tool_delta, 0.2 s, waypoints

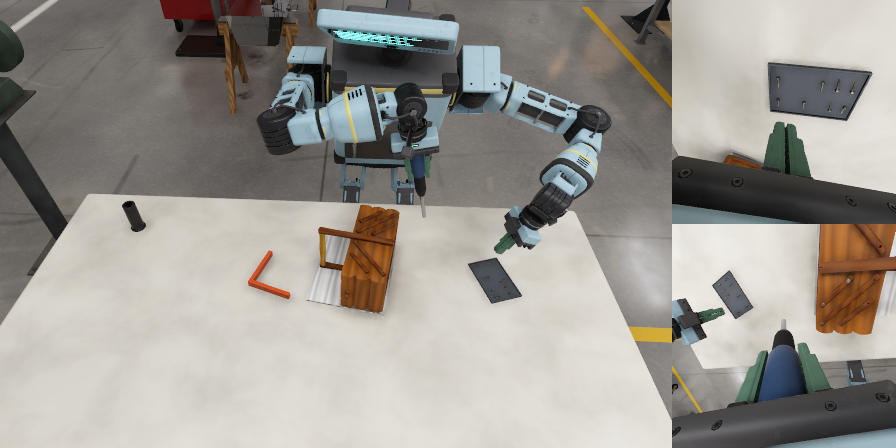R 213 730 897, 23 97 -1, -97 23 5, 34. L 469 960 840, -39 92 2, 8 5 -100, 2. Base. Camera 1823, 0 71 70, 100 0 0

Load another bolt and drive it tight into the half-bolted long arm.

R509484518519500500467 L487493489501485508498 B500500500
